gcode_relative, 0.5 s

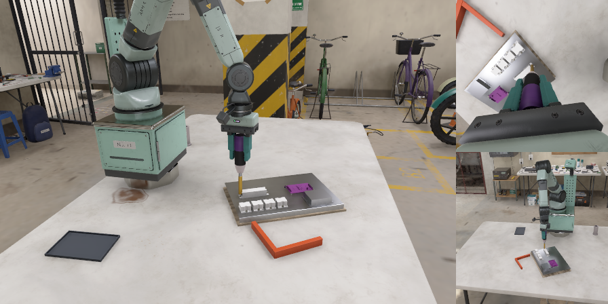R 357 -110 921, -1 -1 -100, -100 9 1, 33. Camera 550 -932 1271, -25 89 -37, 97 26 -2

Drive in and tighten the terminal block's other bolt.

G91 G1 X-0.3 Y-0.1 Z-7.4 A0.0 B0.0 C0.0 S0.7
